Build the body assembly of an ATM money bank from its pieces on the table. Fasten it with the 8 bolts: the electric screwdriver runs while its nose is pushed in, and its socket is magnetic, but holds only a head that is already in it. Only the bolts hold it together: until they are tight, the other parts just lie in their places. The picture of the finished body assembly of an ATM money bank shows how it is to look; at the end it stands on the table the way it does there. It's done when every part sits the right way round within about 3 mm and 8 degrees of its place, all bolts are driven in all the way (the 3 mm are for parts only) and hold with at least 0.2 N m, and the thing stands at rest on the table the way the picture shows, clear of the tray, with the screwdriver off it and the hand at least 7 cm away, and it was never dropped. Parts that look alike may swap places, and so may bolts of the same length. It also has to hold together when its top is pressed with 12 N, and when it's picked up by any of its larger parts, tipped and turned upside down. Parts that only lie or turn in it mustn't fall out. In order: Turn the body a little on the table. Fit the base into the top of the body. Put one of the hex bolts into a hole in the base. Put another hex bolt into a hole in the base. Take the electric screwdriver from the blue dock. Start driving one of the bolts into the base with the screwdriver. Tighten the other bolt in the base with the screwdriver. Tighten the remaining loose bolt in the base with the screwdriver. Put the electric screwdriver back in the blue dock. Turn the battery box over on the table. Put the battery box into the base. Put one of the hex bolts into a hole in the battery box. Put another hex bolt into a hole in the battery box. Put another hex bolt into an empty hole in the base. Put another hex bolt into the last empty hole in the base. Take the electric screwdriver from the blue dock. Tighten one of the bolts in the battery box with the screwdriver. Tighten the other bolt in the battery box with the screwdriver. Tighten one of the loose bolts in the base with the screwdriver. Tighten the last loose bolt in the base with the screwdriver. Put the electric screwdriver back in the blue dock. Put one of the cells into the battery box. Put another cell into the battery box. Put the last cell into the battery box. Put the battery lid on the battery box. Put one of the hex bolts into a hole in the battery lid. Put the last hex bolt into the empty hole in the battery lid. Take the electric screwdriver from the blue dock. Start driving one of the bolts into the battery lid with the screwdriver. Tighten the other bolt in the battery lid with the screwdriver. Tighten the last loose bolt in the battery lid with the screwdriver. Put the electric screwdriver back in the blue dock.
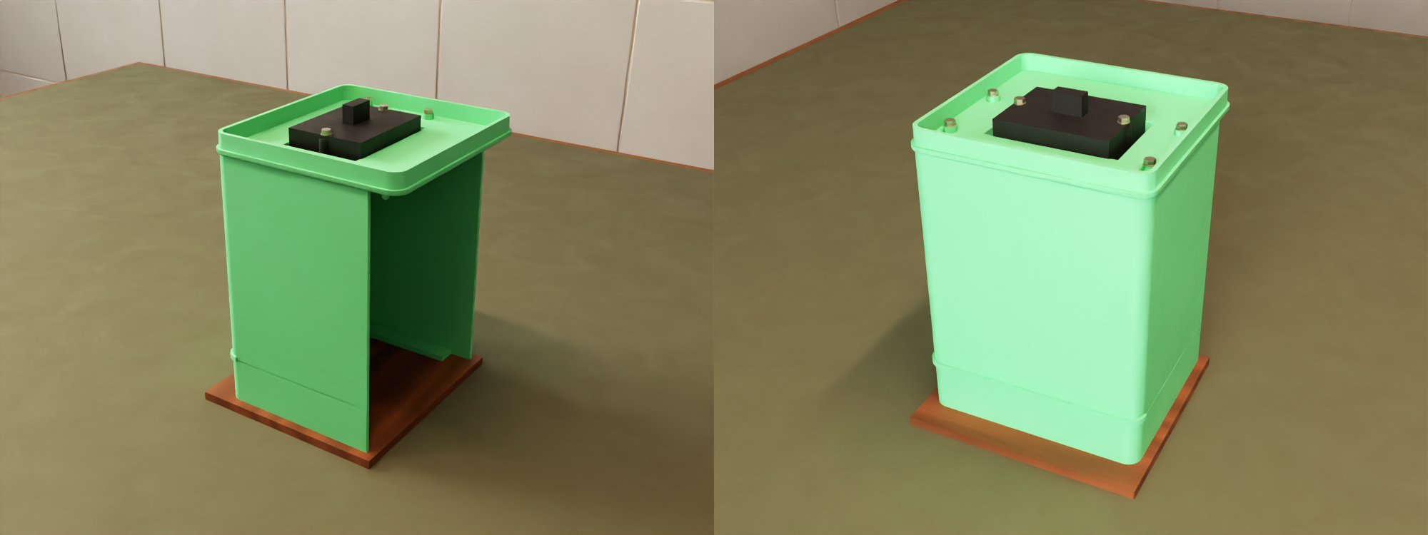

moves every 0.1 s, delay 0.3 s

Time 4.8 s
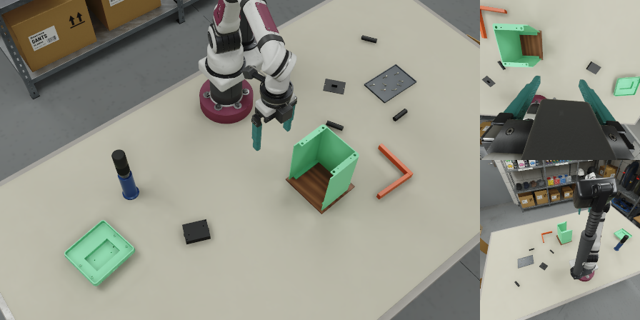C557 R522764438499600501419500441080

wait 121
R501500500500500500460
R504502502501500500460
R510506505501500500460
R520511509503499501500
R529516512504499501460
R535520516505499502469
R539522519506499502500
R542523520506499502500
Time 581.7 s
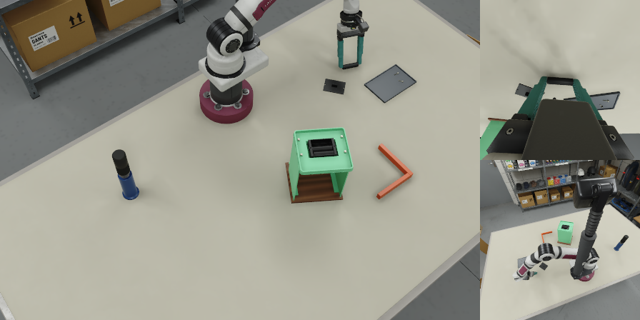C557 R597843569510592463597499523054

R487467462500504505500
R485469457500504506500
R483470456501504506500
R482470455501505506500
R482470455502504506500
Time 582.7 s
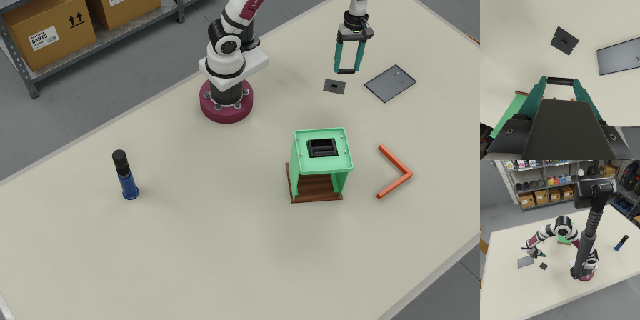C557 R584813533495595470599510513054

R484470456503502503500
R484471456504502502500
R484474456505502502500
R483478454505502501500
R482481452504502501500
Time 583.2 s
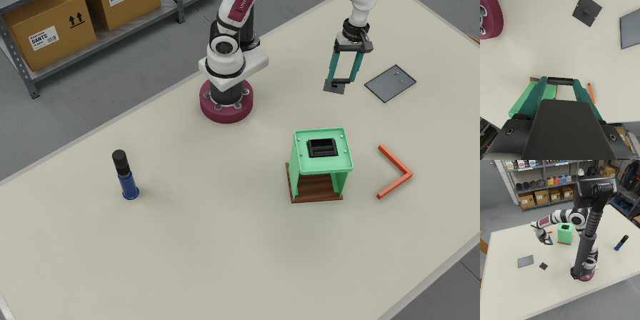C557 R576798512489597478599513510054

R482486450505502500500
R482492448505502500500
R482498448504502499500
R483502448504501498500
R485507452503501497500
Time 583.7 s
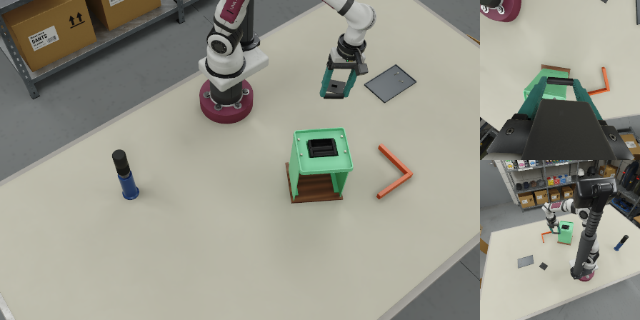C557 R566787485488599491599512508054

R488514459502501497500
R492517472
R496517486
R499513496499500500500
hold
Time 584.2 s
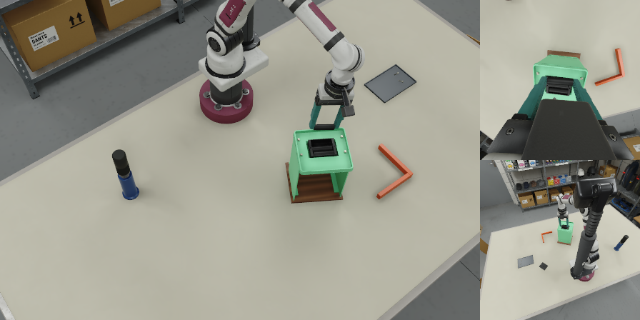C557 R558790463492600498600508506054

R500502500
hold
R500500500
hold
hold
hold
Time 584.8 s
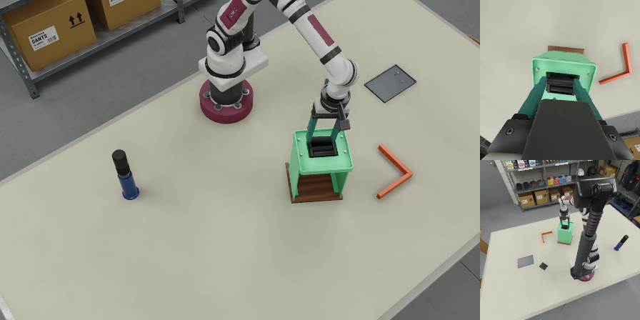C557 R557795460493600498600508506054

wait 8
R500502500
R500503500
R500504500
R501503500
R502502500
R503501501500500499500
R503501501501500496500
R501502500501500493500
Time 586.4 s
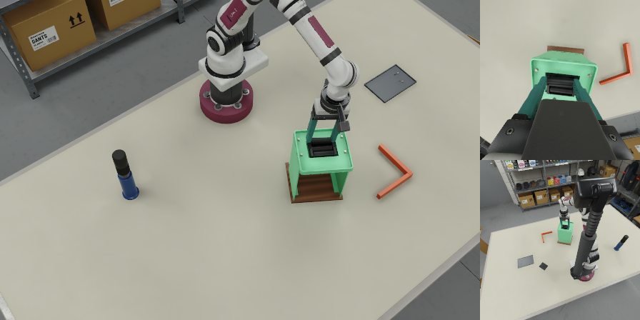C557 R557796460493600498600508506054

R500503500
R500503500500500498500
R500504500
R499505500
hold
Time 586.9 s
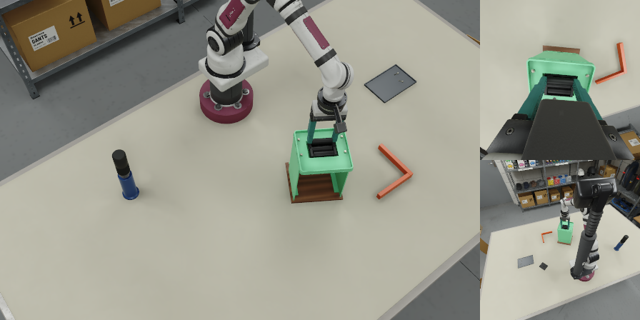C557 R558797460499600499600501506054

R500500500
hold
hold
hold
hold
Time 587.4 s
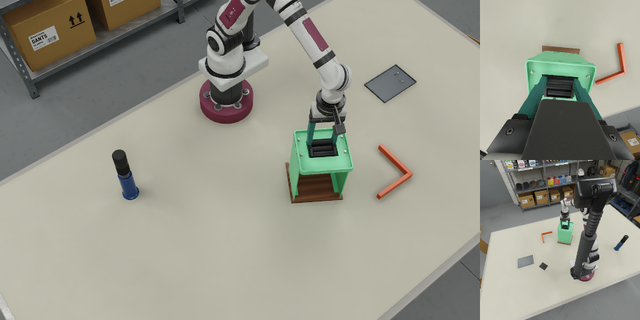C557 R558799460500600499600500506054

hold
hold
hold
R500500500500500500514
R500500500500500500506
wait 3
R500494500
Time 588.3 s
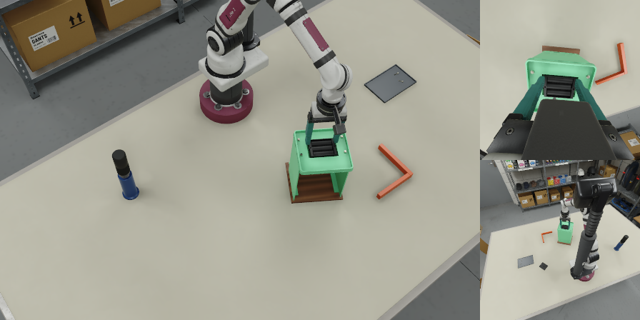C557 R558799460500600499600500506060

R500487500
R500483500
R500483500
R500488500
hold
hold
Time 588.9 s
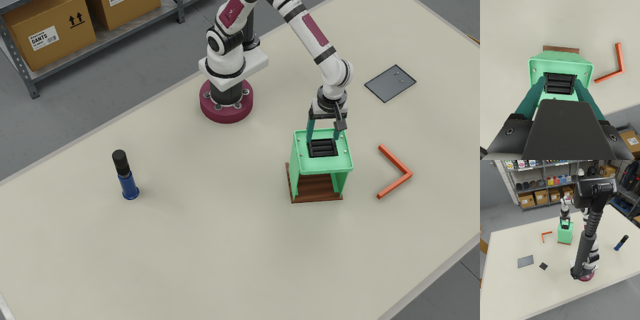C557 R558793460500600499600500506060

hold
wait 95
R501499502500500500471
R502497508500501500500
R505494519500502500500
R508491532500503500500
